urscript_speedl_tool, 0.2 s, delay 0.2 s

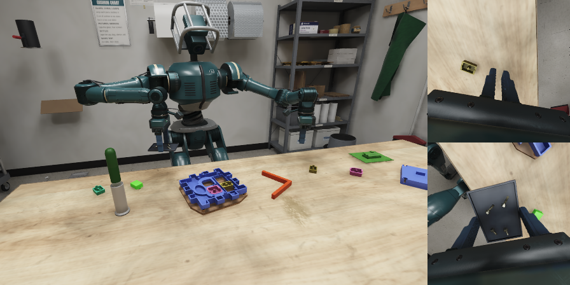R -221 326 851, 0 100 0, -6 0 -100, 78. L 400 352 939, 0 100 0, 25 0 97, 12. Base. Camera 466, -1 35 94, 100 2 0

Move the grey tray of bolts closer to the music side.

speedl(in_tool([0.000, 0.000, 0.000, 0.00, 0.00, 0.00]), a=5) # right
rq_move(98) # right
speedl(in_tool([0.000, 0.000, 0.000, 0.00, 0.00, 0.00]), a=5) # left
rq_move(226) # left
set_base([0.040, 0.132, -0.26])
